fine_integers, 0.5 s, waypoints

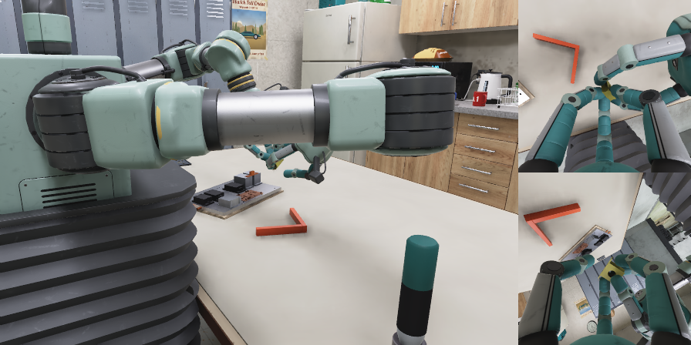R 454 -12 205, -23 78 -58, -53 40 75, 36, tips 0 -26 146, 22 13 146, -23 13 146. L 437 7 224, 28 -29 -91, 36 -85 38, 5, tips 0 18 146, 6 -4 146, -5 -4 146. Base. Camera -8 -716 421, 48 83 -27, 87 -50 1
45385,-1231,20494,-9327,25736,14117,3592,0,-2576,14638,2228,1319,14620,-2267,1318,14634,43743,709,22439,27068,5848,3086,483,0,1770,14599,616,-356,14615,-533,-359,14595,0,0,0

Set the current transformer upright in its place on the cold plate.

44992,-12933,24998,-10006,27552,10047,3579,0,-2592,14618,2286,1326,14609,-2332,1313,14640,44705,6951,20538,25159,12252,1989,0,0,704,14121,-662,406,13782,826,457,13690,0,-17,-3
